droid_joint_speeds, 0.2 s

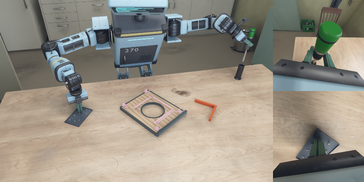R joints 107 74 -87 105 83 -81 16, 467 -427 16, 0 0 -100, -29 96 0, 2. L joints 133 109 -82 125 -139 100 -104, 334 683 270, 23 79 -57, 96 -28 0, 31. Torso joints 335. Base. Camera 1480 -264 876, -79 14 -60, 18 98 -1

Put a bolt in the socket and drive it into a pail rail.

[0.00, 0.00, 0.00, 0.00, 0.00, 0.00, 0.00, 1.00, 0.00, 0.00, 0.00, 0.00, 0.00, 0.00, 0.00, 1.00, 0.000, 0.000, 0.000, 0.00]
